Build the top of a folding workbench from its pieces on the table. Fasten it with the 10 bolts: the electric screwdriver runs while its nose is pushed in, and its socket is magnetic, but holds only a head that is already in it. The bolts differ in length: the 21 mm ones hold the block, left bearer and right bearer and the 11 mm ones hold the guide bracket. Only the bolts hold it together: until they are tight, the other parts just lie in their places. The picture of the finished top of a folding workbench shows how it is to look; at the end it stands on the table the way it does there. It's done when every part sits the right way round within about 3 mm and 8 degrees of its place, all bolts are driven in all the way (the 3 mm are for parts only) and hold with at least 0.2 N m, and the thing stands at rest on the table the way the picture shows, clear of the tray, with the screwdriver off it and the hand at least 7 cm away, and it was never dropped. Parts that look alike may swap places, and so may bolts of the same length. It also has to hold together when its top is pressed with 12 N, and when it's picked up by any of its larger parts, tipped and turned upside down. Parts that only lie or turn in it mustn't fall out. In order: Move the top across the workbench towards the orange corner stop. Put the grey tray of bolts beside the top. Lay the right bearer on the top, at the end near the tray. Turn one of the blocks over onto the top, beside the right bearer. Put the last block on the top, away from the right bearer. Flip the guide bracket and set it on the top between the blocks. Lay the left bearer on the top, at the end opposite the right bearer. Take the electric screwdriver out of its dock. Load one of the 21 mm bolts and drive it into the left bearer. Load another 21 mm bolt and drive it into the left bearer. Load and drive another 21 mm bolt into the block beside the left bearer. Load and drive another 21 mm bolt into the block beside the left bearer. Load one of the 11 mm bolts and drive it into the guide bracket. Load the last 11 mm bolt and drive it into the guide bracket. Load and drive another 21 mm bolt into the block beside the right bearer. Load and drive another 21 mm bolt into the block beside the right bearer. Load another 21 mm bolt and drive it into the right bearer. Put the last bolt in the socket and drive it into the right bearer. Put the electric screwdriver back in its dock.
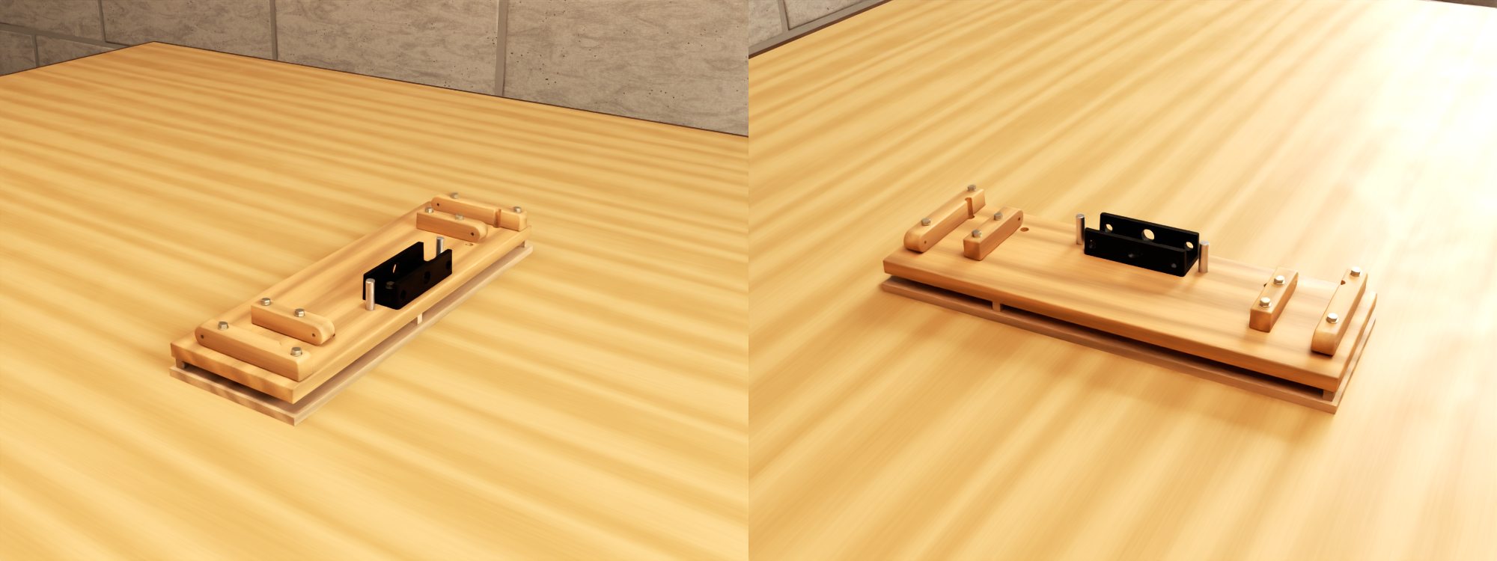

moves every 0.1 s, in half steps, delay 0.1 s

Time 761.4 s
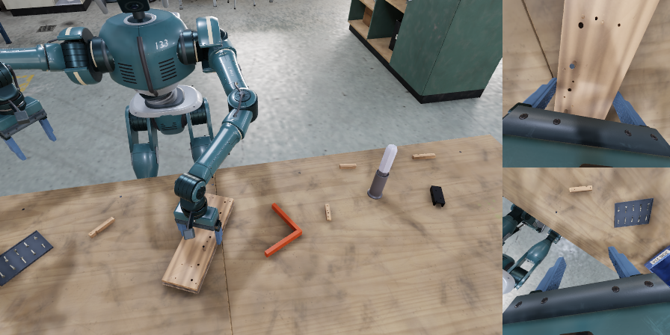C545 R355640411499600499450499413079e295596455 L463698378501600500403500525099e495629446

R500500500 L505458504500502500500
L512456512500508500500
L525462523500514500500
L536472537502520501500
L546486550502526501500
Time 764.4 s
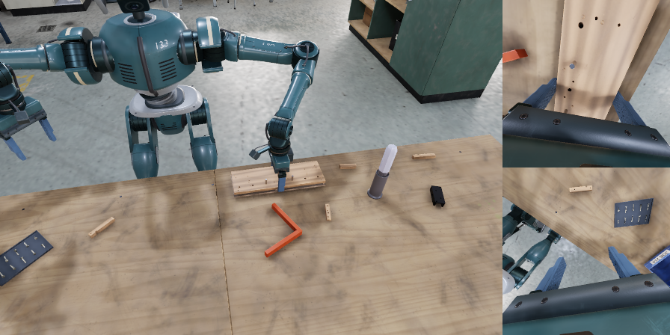C545 R355640411499600499450499413079e295596455 L521699438500600500483500599099e545621505

hold
hold
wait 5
L500500500500500500514
hold
hold
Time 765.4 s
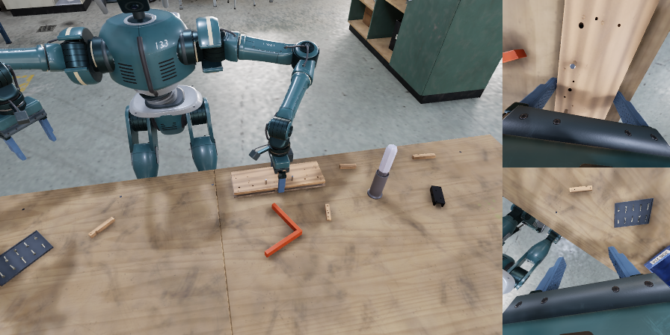C545 R355640411499600499450499413079e295596455 L521699438500600500483500599110e545621505

hold
L500500500
L497492501
L497482501
L500468500
L500458500
L500452500
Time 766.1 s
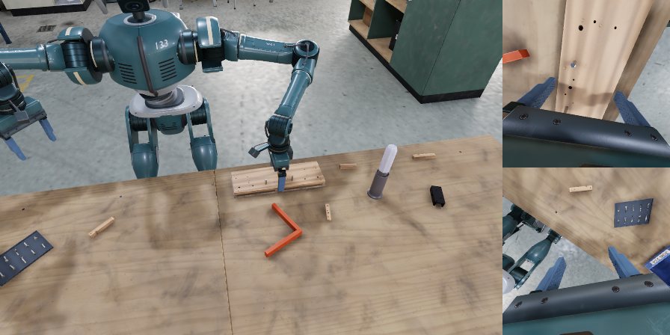C545 R355640411499600499450499413079e295596455 L521695438500600500483500598110e546620506

L499456502
L500466500
L500478500
hold
L502496501
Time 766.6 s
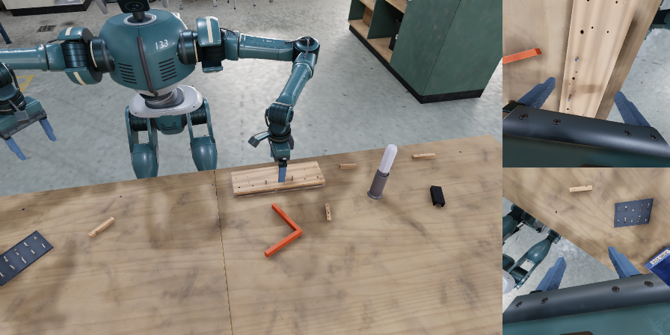C545 R355640411499600499450499413079e295596455 L521686438500600500483500599110e546619508

hold
hold
hold
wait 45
R499504497500502500505 L500496500
R496510490500510500500 L500486500
